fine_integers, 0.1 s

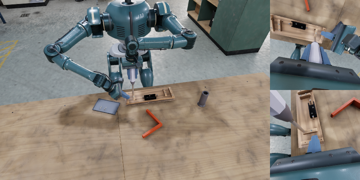R 421 -75 54, 0 67 -74, 100 1 1, 0. L 383 -34 178, 2 -1 -100, 0 -100 1, 29. Base. Camera 1138 -128 819, -70 10 -70, 16 99 -2
42080,-7536,5383,-17858,-18007,-6984,0,38309,-3406,17829,31352,-70,261,2920,0,0,0

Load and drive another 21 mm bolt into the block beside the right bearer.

42074,-7530,5108,-17881,-18020,-6918,32,38316,-3412,17329,31404,-87,166,33,0,-6,-1
